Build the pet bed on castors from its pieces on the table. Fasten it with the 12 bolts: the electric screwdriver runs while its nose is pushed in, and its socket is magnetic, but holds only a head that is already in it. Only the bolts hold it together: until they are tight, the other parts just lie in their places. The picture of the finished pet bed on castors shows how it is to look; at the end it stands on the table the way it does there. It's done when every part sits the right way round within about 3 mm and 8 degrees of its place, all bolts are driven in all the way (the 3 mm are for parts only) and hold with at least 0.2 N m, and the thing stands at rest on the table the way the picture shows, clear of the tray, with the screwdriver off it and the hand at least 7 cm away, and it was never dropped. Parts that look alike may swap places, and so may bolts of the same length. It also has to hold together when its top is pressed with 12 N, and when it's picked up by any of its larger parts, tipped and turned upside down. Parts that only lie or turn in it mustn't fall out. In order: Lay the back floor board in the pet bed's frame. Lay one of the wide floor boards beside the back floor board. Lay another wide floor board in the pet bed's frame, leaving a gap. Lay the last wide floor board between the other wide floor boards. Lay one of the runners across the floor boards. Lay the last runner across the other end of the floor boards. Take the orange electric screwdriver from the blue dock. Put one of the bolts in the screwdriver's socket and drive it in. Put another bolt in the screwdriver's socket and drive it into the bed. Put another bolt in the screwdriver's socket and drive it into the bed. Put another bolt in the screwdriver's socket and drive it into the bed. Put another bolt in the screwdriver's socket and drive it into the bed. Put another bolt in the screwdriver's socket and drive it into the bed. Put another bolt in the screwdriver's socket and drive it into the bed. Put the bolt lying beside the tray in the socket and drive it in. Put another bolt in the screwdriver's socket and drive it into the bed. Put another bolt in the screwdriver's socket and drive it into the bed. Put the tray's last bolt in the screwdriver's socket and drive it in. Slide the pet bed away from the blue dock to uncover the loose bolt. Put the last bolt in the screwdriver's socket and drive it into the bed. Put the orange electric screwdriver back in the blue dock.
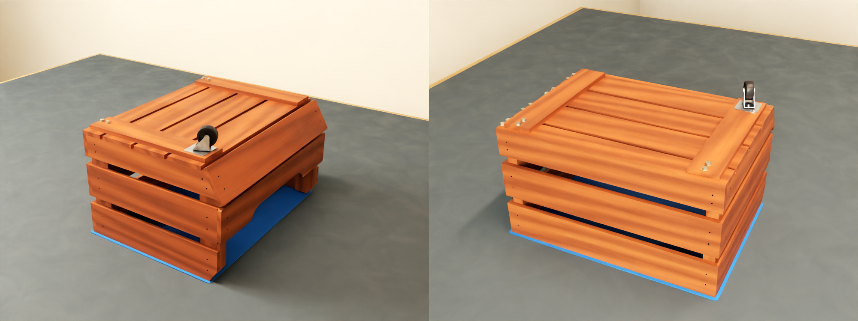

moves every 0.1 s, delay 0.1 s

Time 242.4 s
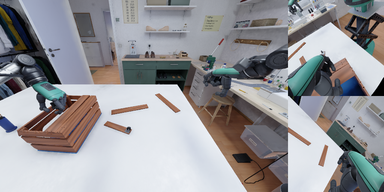C533 R576557342495599516475483595031t516515608i515579609m506544574r490540566l479539560e623546243 L397577326481596479402483511013t517473606i517433608m506457574r490460566l479461560e385545262 E500523

L503504495502498499500
L504507487
L505508478
L504507476499501500500
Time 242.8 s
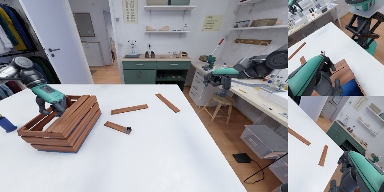C533 R576557342495599516475483595031t516515608i515579609m506544574r490540566l479539560e623546243 L399579321482596481402483509013t517473606i517433608m506457574r490460566l479461560e381547256 E500523

L502504481498501500500
L501502489
hold
L500500499499500500500
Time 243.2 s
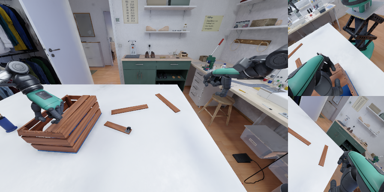C533 R576557342495599516475483595031t516515608i515579609m506544574r490540566l479539560e623546243 L400581316481596480402483510013t517473606i517433608m506457574r490460566l479461560e379547251 E500523

hold
hold
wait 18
L500501500
L500504500
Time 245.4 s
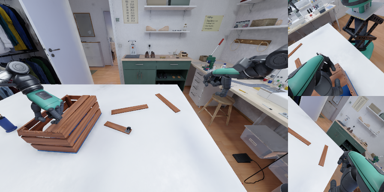C533 R576557342495599516475483595031t516515608i515579609m506544574r490540566l479539560e623546243 L400581316481596479402483510013t517473606i517433608m506457574r490460566l479461560e379547252 E500523

L500508500
L500511499
L500513499
L500513500
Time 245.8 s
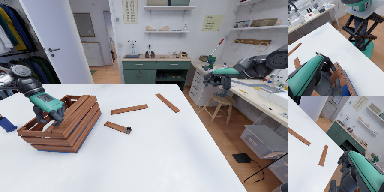C533 R576557342495599516475483595031t516515608i515579609m506544574r490540566l479539560e623546243 L400585315481596479402483510013t517473606i517433608m506457574r490460566l479461560e379548251 E500523

L500511500
L500508500
L500505500
L500503500
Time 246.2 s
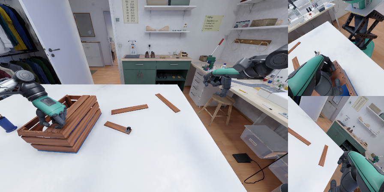C533 R576557342495599516475483595031t516515608i515579609m506544574r490540566l479539560e623546243 L400589316481596479402483510013t517473606i517433608m506457574r490460566l479461560e379549251 E500523

hold
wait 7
L500500499
hold
L500501500
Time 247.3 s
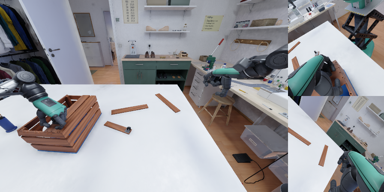C533 R576557342495599516475483595031t516515608i515579609m506544574r490540566l479539560e623546243 L400589315481596479402483510013t517473606i517433608m506457574r490460566l479461560e379549250 E500523

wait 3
L500501500
L499501500
hold
L498501500
L497501500
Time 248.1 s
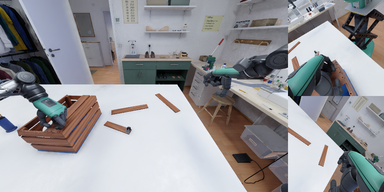C533 R576557342495599516475483595031t516515608i515579609m506544574r490540566l479539560e623546243 L399590316481596479402483510013t517473606i517433608m506457574r490460566l479461560e379550251 E500523

L497500500
hold
L498500500
hold
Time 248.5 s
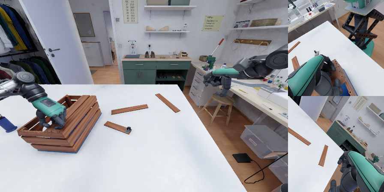C533 R576557342495599516475483595031t516515608i515579609m506544574r490540566l479539560e623546243 L399590316481596479402483510013t517473606i517433608m506457574r490460566l479461560e379550251 E500523

hold
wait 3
Le505518502
hold
L499502499500500500500
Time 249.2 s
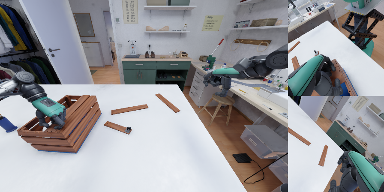C533 R576557342495599516475483595031t516515608i515579609m506544574r490540566l479539560e623546243 L398590316482596479402483510013t517473606i517433608m506457574r490460566l479461560e380554251 E500523

hold
hold
hold
hold
hold
hold
hold
hold
hold
hold
Li500499501
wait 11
L500500500
Li499499501
L499500500
hold
L498501500
L498501500
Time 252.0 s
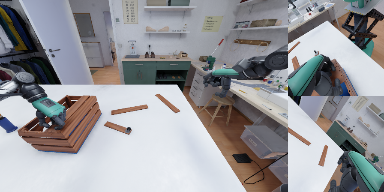C533 R576557342495599516475483595031t516515608i515579609m506544574r490540566l479539560e623546243 L398590316481596479402483511013t517473606i517433608m506457574r490460566l479461560e380554252 E500523

hold
L498501500
hold
hold
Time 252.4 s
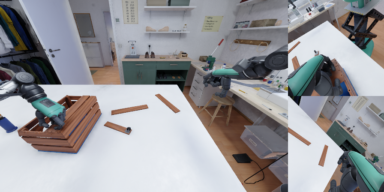C533 R576557342495599516475483595031t516515608i515579609m506544574r490540566l479539560e623546243 L397590316481596479402483511013t517473606i517432608m506457574r490460566l479461560e380554252 E500523

Li500501500
hold
Le503510502
hold
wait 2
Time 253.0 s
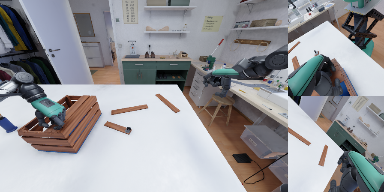C533 R576557342495599516475483595031t516515608i515579609m506544574r490540566l479539560e623546243 L397590316481596479402483511013t517473606i517434608m506457574r490460566l479461560e381557252 E500523

hold
hold
L500500500
hold
hold
hold
hold
hold
Li500499500
hold
hold
hold
hold
Li499499501
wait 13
L499500500
hold
L498501500i500499500
L498501500
hold
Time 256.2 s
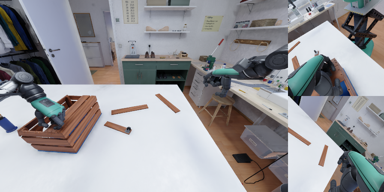C533 R576557342495599516475483595031t516515608i515579609m506544574r490540566l479539560e623546243 L397590316481596479402483511013t517473606i517433608m506457574r490460566l479461560e381557252 E500523

hold
hold
hold
Le503508501
Li500501501
